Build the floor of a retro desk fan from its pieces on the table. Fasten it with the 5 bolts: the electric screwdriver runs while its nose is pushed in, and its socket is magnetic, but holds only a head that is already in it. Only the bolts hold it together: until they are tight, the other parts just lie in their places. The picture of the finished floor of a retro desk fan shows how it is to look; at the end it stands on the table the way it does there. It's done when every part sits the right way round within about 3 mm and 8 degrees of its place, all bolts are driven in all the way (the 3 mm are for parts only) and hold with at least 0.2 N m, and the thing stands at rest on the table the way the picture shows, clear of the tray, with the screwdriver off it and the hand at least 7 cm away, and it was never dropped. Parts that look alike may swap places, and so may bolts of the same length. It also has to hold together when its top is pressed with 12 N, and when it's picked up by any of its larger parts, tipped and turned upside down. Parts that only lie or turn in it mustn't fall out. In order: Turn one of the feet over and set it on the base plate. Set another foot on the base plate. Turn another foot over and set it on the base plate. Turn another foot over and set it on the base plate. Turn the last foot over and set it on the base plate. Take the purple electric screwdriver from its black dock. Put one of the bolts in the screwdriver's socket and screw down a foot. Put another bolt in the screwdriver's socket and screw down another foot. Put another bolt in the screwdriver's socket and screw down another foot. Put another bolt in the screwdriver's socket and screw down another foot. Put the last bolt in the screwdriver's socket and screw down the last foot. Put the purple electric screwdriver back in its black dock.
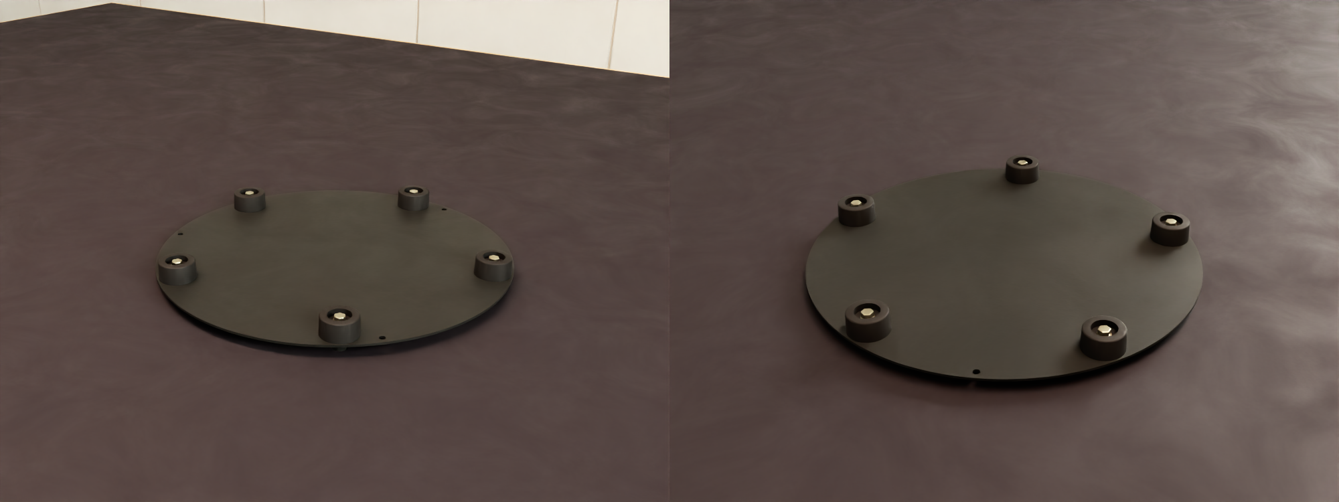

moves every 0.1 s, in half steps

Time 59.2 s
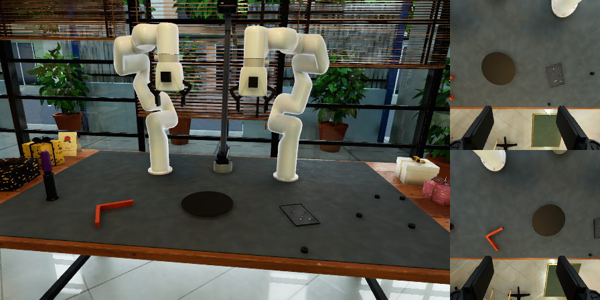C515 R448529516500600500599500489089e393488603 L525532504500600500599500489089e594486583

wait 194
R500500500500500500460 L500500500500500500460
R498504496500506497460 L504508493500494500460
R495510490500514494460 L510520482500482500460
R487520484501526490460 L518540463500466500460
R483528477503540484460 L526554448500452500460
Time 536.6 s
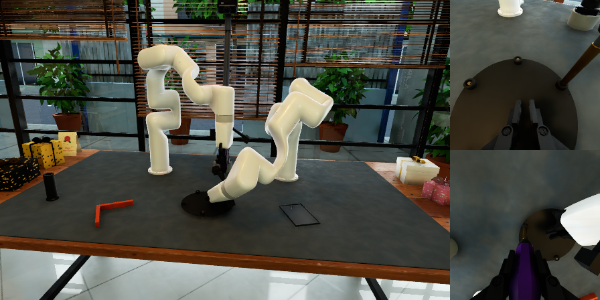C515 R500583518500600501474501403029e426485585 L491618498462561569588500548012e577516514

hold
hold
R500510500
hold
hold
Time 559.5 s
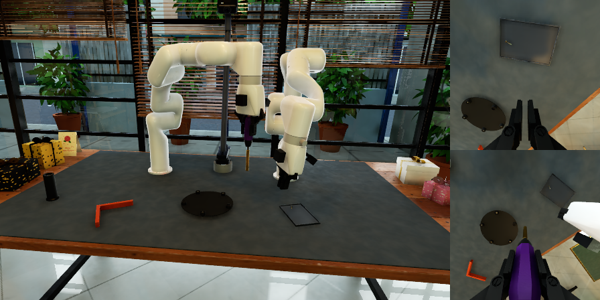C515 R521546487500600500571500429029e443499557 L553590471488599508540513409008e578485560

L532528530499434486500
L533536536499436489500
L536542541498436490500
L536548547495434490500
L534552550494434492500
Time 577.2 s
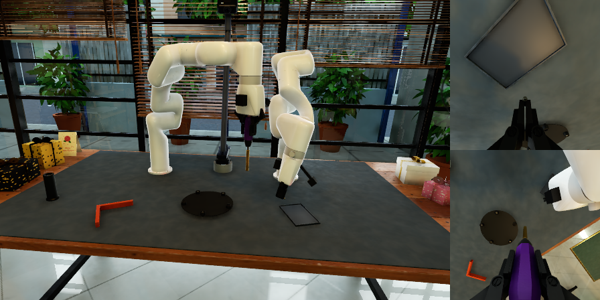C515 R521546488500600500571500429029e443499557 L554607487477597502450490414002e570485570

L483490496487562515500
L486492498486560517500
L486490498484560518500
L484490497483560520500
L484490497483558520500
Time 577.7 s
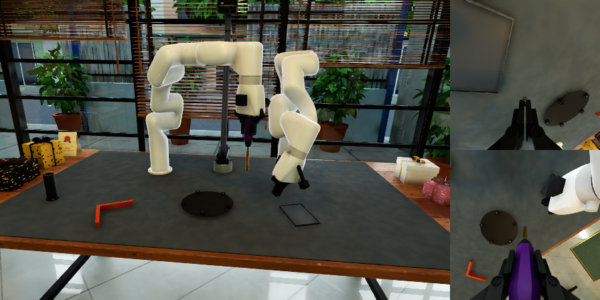C515 R521546487500600500571500429029e443499557 L550604486464593505415470457002e573485568

L484492500482554521500
L486490498479554524500
L484490497479552524500
L484490497478552526500
L486490498479548527500
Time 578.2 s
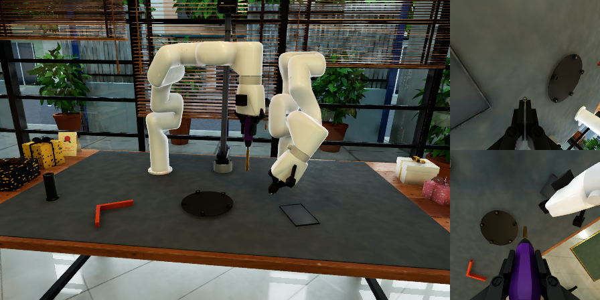C515 R521546488500600500571500429029e443499557 L545602486449585510415448510002e578485564

L486490498479546527500
L486492498478546529500
L486492498477544530500
L487492497477544530500e543510465
L486490498475544529500
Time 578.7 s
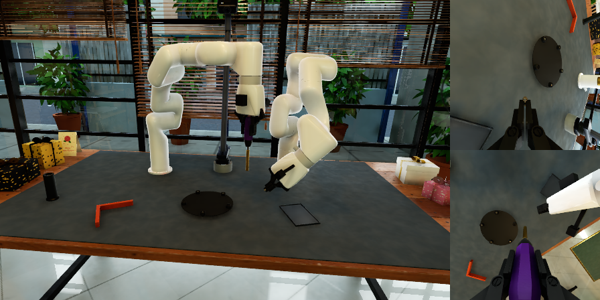C515 R521546487501600500571500429029e443499557 L541599485433572518445436554002e586487555

L486492498476542532500
L484492500474540533500
L487492500473538535500
L486490498472538536500
L486490498472536536500
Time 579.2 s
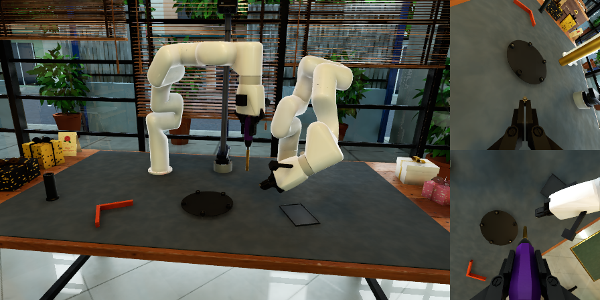C515 R521546488500600500571500429029e443499557 L538597485422556529491444582002e598492546

L486490498470532538500
L489490498471526541500
L490492497472522542500
L489490498472520542500
L487490500472520542500e552548470
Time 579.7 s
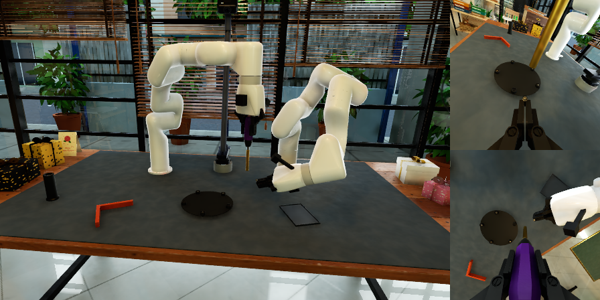C515 R521546487501600500571500429029e443499557 L534594484414534537529474592002e610501537

L483488501473518538500
L476488506476516535500
L471486509485512524500
L471490512494506510500
L475490510
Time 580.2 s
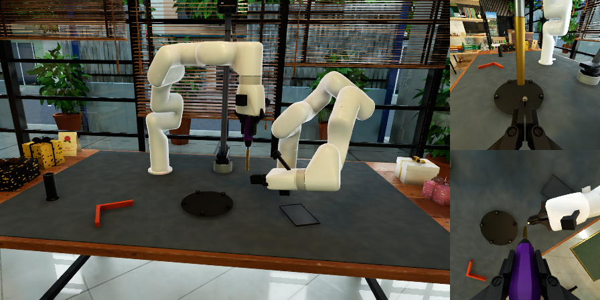C515 R521546488500600500571500429029e443499557 L528591486412519544544500590002e617509532

L485494508
L492498506
hold
L500500500
hold
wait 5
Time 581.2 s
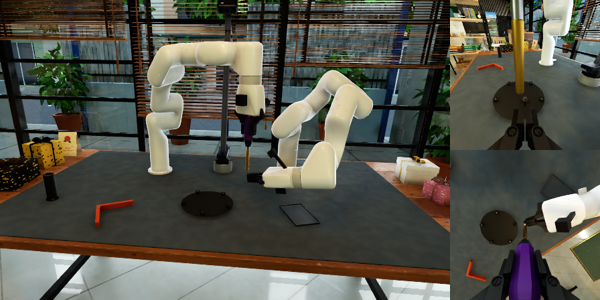C515 R521546488500600500571500429029e443499557 L525590487412519543544500590002e616508532

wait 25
R502500501
R503506505
R508512509
R506512508
R502510504500502500500
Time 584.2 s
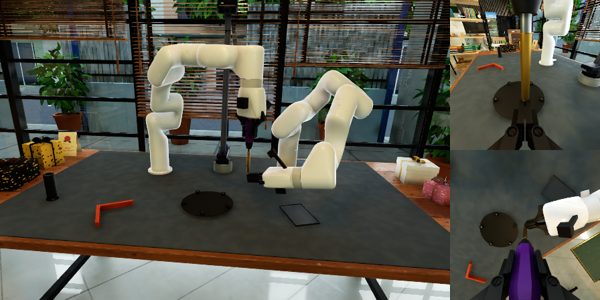C515 R523548489500600500570500429029e442498557 L525590487412519543544500590002e616508532

R500504500500516500500
R500502500500532500500 L500498500
R500502500500538500500
R500502500500538500500
R500502500500538500500
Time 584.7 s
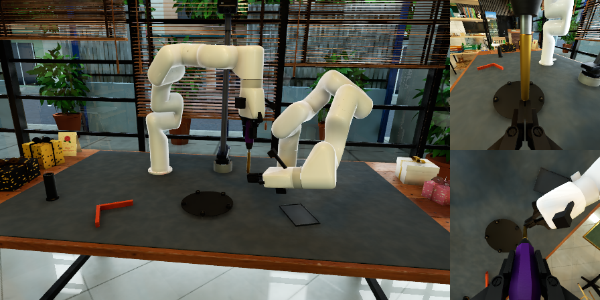C515 R523548489501600500546500411029e443498558 L526590487412519543544500590002e616508533

R500502500500538500500
R500502500500540500500
R500502500500540500500
R500502500500538500500
R500502500500538500500
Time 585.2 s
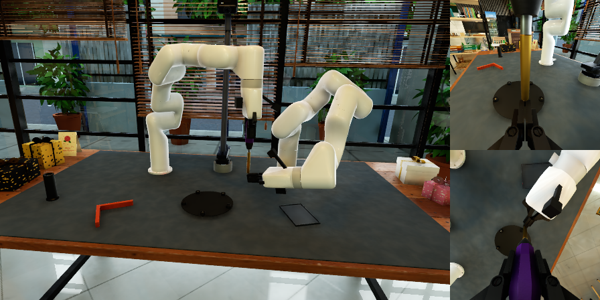C515 R523549489500600500511500401029e443498559 L525590487412519543544500590002e616508533

R500502500500540500500
R500502500500540500500
R499502502500538500500
R498502499500538500500
R500502500500538500500
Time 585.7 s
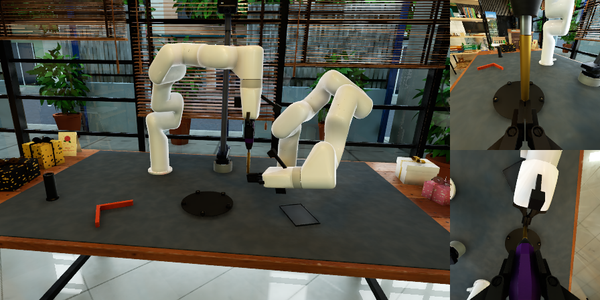C515 R523549489501600500474500404029e443497560 L525590487412519543544500590002e616508533

R502502501500534500500
R500500500500510500500
R500502500500486500500
R500502500500474500500
R500502500500474500500
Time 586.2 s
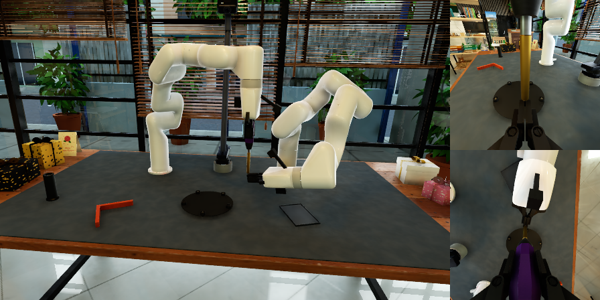C515 R523549489501600500476500403029e443497560 L526590487412519543544500590002e616508533

R500502500500484500500
R500502500500494500500
hold
hold
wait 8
R500502500500490500500
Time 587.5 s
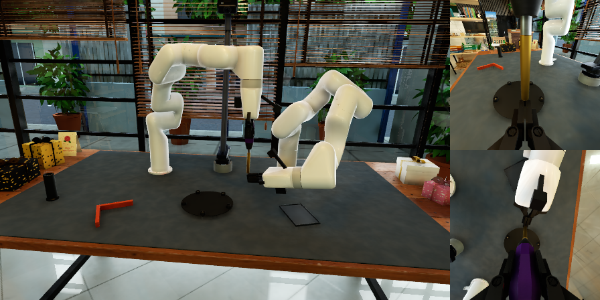C515 R523549489501600500481500402029e443497560 L526590487412519543544500590002e616508533

R500502500500476500500
R500502500500466500500
R500502500500462500500
R500502500500460500500
R500500500500460500500
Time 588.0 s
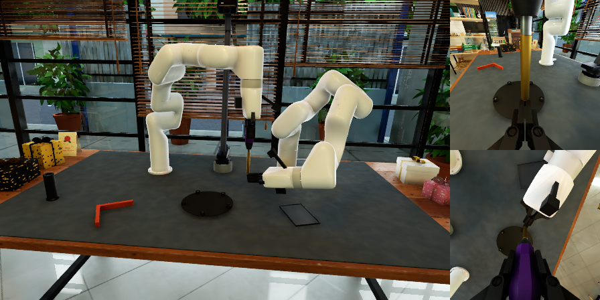C515 R523549489501600500511500401029e443497559 L526590487412519543544500590002e616508533

R501500498500460500500
R501502498501460498500
R500502500501460498500
R500500500500460500500
R502500501500462500500
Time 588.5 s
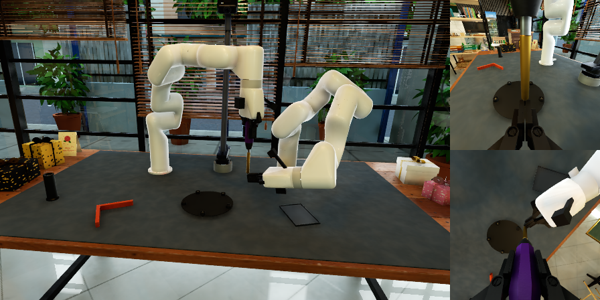C515 R523549489500600500547500412029e443498558 L526590487412519543544500590001e616508533

R501500498501462498500
R500498497500462497500
R498496499498462499500 L500502500
R502498501500510500500 L500500500
hold
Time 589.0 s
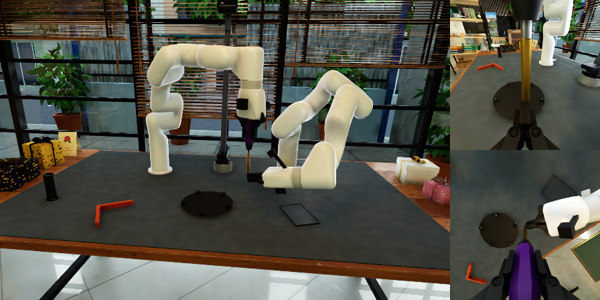C515 R523549489501600501565500424029e442498557 L525590487412519543544500590000e616508532

hold
hold
hold
hold
hold
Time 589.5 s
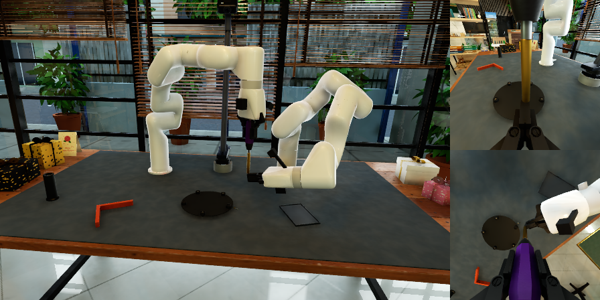C515 R523549489501600501562500421029e442498557 L525590487412519543544500590000e616508533

hold
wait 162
R500486500
R499472502
R479460503
R454460508
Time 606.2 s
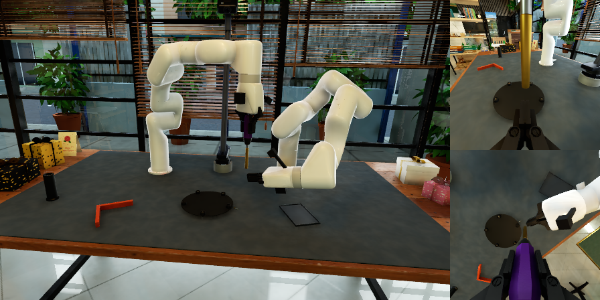C515 R519543490500600501562500421029e442498558 L525590487412519543544500590000e616508533

R430468505
R415484507502500501500
R405494506 L510498495498500499500
R410498507 L523498488498500496514
R424506509 L520504488492500488509
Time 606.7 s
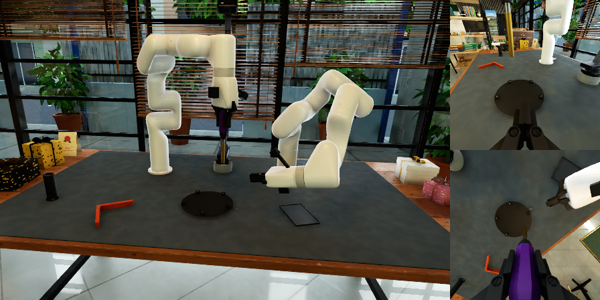C515 R497540492500600501562501421029e430489571 L529590485412522543544500590002e616508533

R434516507 L504512498485502477500
R452518504 L488516505481504470500
R471516504 L486520504480502467500
R483512501 L486522504480502467500
R487508500 L486522504479502466500
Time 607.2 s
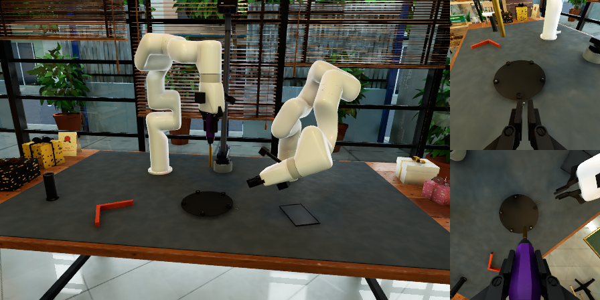C515 R487545492500600501562501421029e425486578 L526595486423552538546503589008e605498539

L488520505479502466500
R500498500 L486520504478502468500
L485520505480502467500
L488518505480502467500
L486518504479504466500
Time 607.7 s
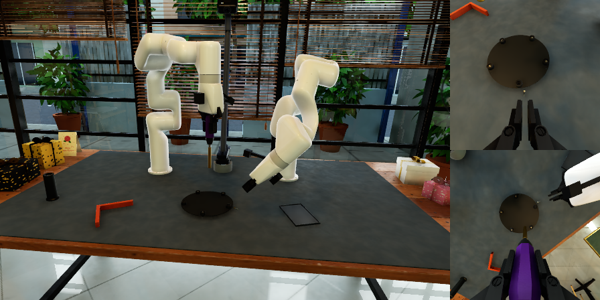C515 R487545492500600501562501421029e425486578 L523600487444578527550505587008e590489548

L485520505480504465500
L485518503480504467500
L487518502480504467500
L489520504482502466500
L486518504480502465500
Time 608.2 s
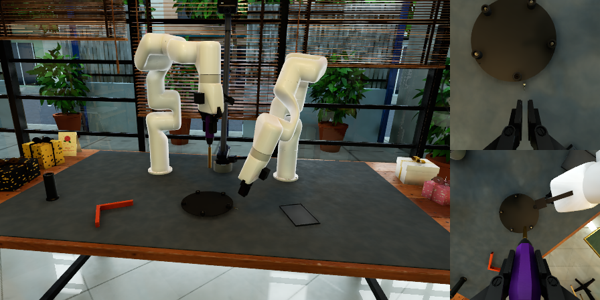C515 R487545492500600501562501421029e425486578 L519605488469594516554504584008e581487553

L486518504479504466500
L487516502480504467500
L489520504485504469500
L487522502487504473500
L492530503490502481500
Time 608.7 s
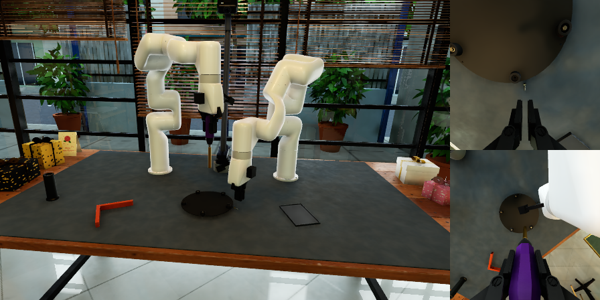C515 R487545492500600501562501421029e425486578 L515611489500600500558500582008e576488550

L496532502495500490500
L500526500
L499516502
L500508500
hold
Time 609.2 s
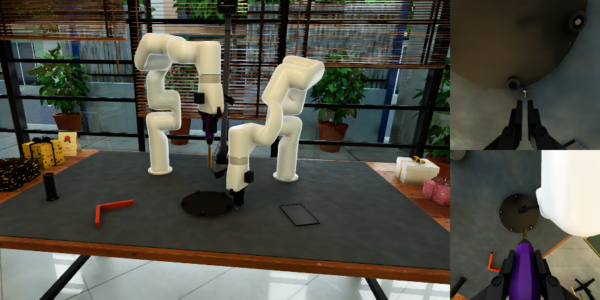C515 R487545492500600501562501421029e425486578 L515616489503600499557500582008e575491544

hold
hold
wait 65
L502504501
L502510501
L502514501
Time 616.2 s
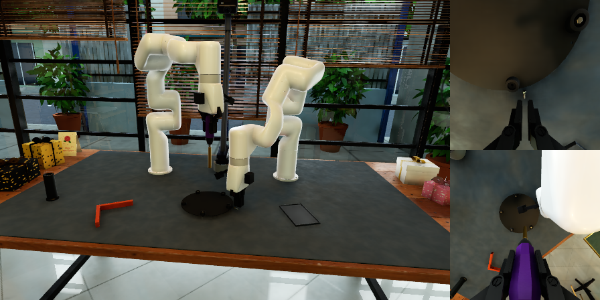C515 R487545492500600501562501421029e425486578 L515618489503600499558500582008e575491544

L500512500
L500510500
L501510498498498499500
L500512497
L498510499
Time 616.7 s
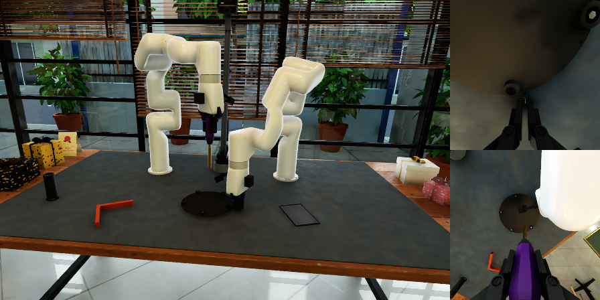C515 R487545492500600501562501421029e425486578 L515621489503600498557500582008e575492541

L500508500
L500506500
hold
L500504500
L500504500
L500500500
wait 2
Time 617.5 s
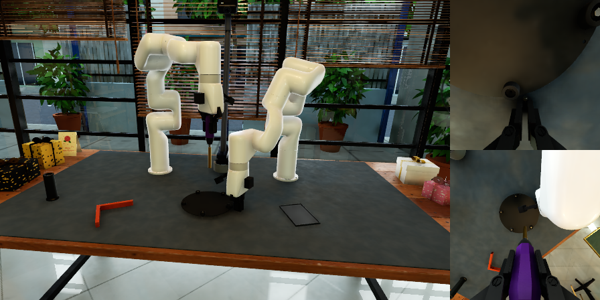C515 R487545492500600501562501421029e425486578 L515622489503600498557500582008e575493540

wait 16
L502500501500500500492
hold
hold
hold
hold
hold
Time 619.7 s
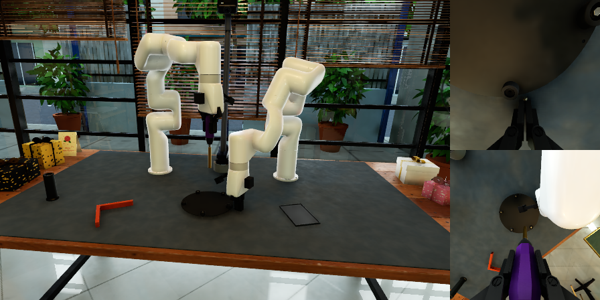C515 R487545492500600501562501421029e425486578 L515622489503600498557500582002e575493540

hold
hold
hold
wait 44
L500498500
L500484500
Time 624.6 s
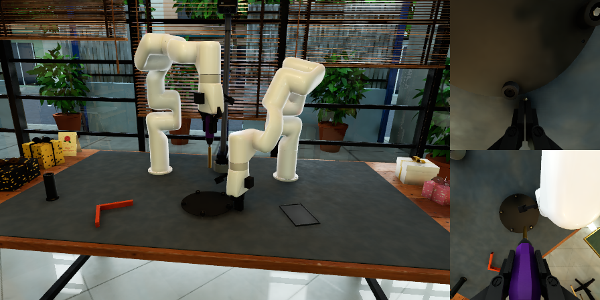C515 R487545492500600501562501421029e425486578 L515621489503600498557500582002e575493540

L501468496502500501500
L505466467508502509500
L509472437515504516500
L515476418521502521500
L512476415525504524500
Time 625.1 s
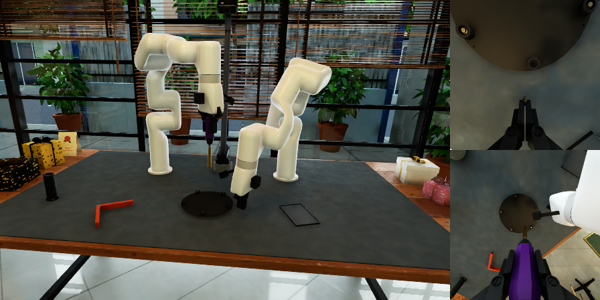C515 R487545492500600501562501421029e425486578 L517613476491599509559498581002e580494537

L508478423526504525500
L501482440526504528500
L496482452526506528500
L497482458526504528500
L489480472526504528500
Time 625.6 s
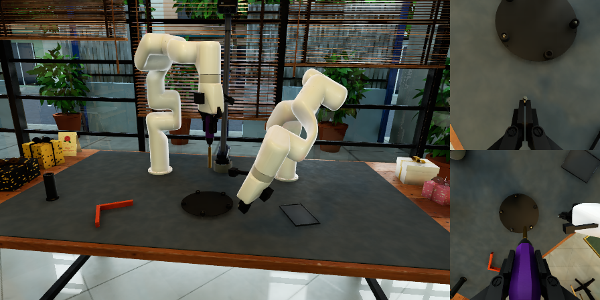C515 R487545492500600501562501421029e425486578 L517608461468589533564494577002e591507522

L488480480526504528500
L486480488525504529500
L483480496525504529500
L478478505525504529500
L475478510525504529500
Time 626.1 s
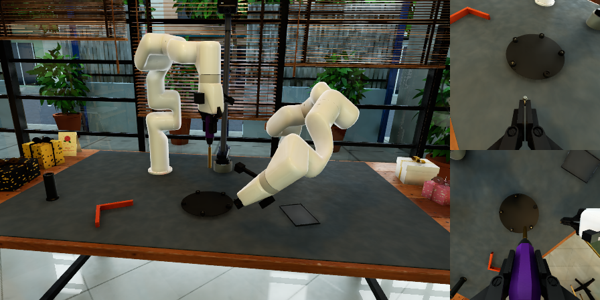C515 R487545492500600501562501421029e425486578 L512602460448567553568495573002e597521513

L473480519525504529500
L472480526525504529500
L467478538525502529500
L464480551525502529500
L457480569523502528500
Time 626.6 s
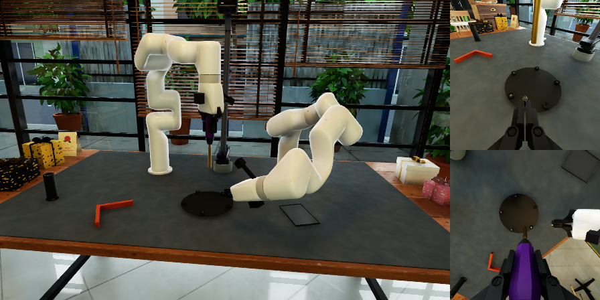C515 R487545492500600501562501421029e425486578 L505597468436541566571497570002e601531509

L452478580522502527500
L451478579517502523500
L458482567513500516500
L466486549508500509500
L474490533
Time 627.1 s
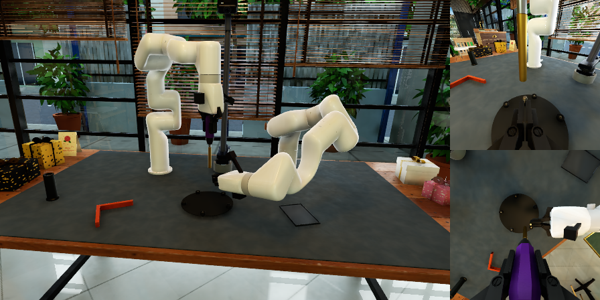C515 R487545492500600501562501421029e425486578 L492591488432519571572500569002e605533509

L484494518
L490496512
hold
hold
L500500500
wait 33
